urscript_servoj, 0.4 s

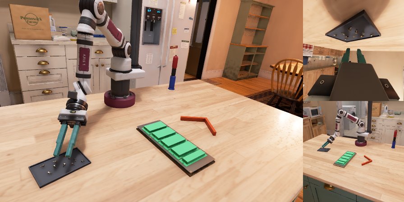R joints 52 51 120 144 58 -12, 374 -372 57, 71 -47 -52, 56 83 0, 22. Camera 863 -447 431, -73 56 -39, 58 81 9
servoj([0.9087, 0.8890, 2.0933, 2.5154, 1.0064, -0.2033])
rq_move(185)

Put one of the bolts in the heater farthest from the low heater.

servoj([0.9524, 1.0321, 2.1151, 2.3929, 1.3427, -0.3796])
